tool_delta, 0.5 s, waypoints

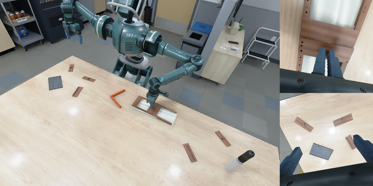R -426 539 1027, 0 100 0, 87 0 -49, 110. L 160 812 674, 7 100 -4, -47 0 -88, 7. Base. Camera 1612, 6 71 70, 100 -9 0

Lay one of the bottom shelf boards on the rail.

L499499503500496500493 B500500500
